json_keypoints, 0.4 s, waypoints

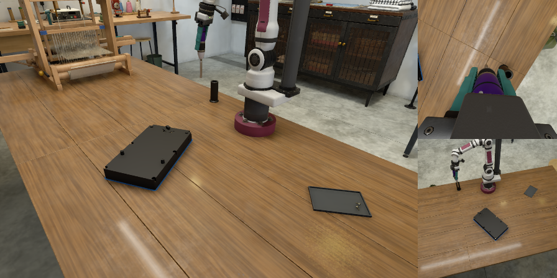R 30 -323 281, 10 -19 -98, -92 -38 -2, 34. Camera 803 615 538, -57 -64 -52, -75 66 1
{"arm": {"points": [18.1, -299.8, 398.6, 55.4, -312.7, 282.0, 5.2, -333.5, 281.0]}}

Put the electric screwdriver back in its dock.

{"arm": {"points": [-45.3, -300.4, 393.3, -36.9, -326.5, 276.0, -57.0, -324.4, 275.9]}}
